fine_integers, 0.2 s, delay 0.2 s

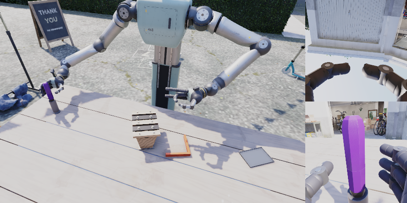R 550 -567 157, 94 34 1, 34 -94 1, 71, tips 0 -45 145, 23 43 147, 0 43 147, -23 43 147. L 510 222 262, 78 -63 -2, 63 78 0, 16, tips 0 17 129, 23 -102 130, 0 -16 131, -23 -102 129. Base. Camera 1211 319 807, -75 -24 -61, -33 94 3
55004,-56723,15700,-20218,-3681,-20438,7057,0,-4497,14504,2303,4343,14658,0,4330,14662,-2303,4336,14668,50987,22205,26243,5371,15221,-5226,1568,0,1747,12905,2303,-10210,12952,0,-1591,13121,-2303,-10243,12940,0,0,0

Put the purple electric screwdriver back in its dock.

54044,-57003,15823,-20216,-3676,-20438,7204,0,-4606,14496,2303,4350,14655,0,4376,14662,-2303,4431,14665,51001,22203,26241,5355,15213,-5241,1579,0,1744,12911,2303,-10238,12926,0,-1602,13114,-2303,-10236,12948,-3,-6,-2
